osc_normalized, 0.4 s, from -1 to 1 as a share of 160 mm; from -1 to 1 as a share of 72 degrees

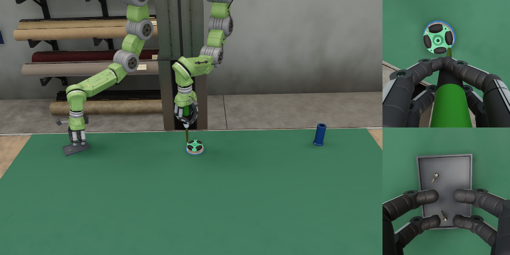R 423 -495 26, 10 -18 -98, -87 -50 0, 15, tips 18 -16 131, 18 15 131, -18 16 130, -18 -15 131. L 445 34 156, -4 1 -100, 49 -87 -3, 0, tips 21 1 142, 18 -7 146, -18 1 142, -18 9 146. Base. Camera 1722 96 963, -83 -3 -55, -1 100 -3

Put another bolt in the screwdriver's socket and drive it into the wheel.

[0.000, 0.000, 0.000, 0.000, 0.000, 0.000, 0.76, 0.000, 0.000, 0.000, 0.000, 0.000, 0.000, 0.000, 0.000, 0.000, 0.000, 0.000, 0.000, 0.000, 0.000, 0.000, 0.000, 0.000, 0.000, 1.00, 0.000, 0.000, 0.000, 0.000, 0.000, 0.000, 0.000, 0.000, 0.000, 0.000, 0.000, 0.000, 0.000, 0.000, 0.000]
